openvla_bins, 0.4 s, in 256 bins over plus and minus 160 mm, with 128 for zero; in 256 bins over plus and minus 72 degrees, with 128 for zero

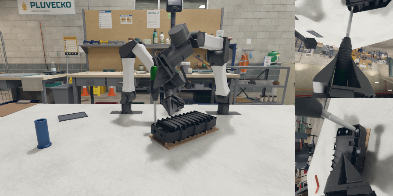R 98 67 694, 11 77 -63, -65 53 54, 3. L 31 -48 631, -81 59 2, 12 20 -97, 35. Camera 312, 0 -98 -22

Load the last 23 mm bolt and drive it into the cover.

128 128 128 128 128 128 11 128 129 128 128 128 128 85
